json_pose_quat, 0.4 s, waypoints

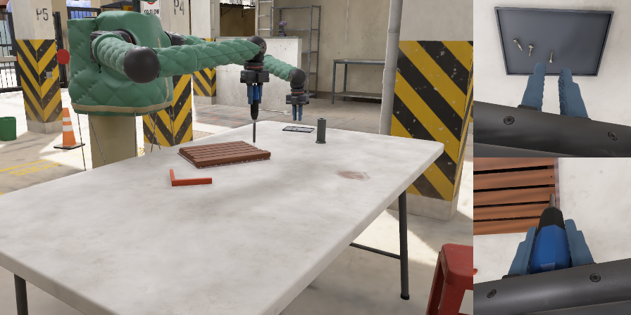R 704 -110 221, 0 0 -100, 50 87 0, 31. L 720 416 64, 4 -1 -100, 99 -15 4, 18. Base. Camera 1387 -1719 470, -41 87 -27, 90 43 0
{"right": {"position": [0.704, -0.110, 0.221], "rotation": [0.001, -0.258, -0.966, 0.001], "gripper": 0.031}, "left": {"position": [0.720, 0.416, 0.064], "rotation": [0.015, 0.757, 0.654, 0.011], "gripper": 0.018}, "base": [0.000, 0.000, 0.000]}

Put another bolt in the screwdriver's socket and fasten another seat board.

{"right": {"position": [0.704, -0.110, 0.222], "gripper": 0.000}, "left": {"position": [0.722, 0.428, 0.030], "rotation": [0.000, 0.743, 0.669, 0.000]}}
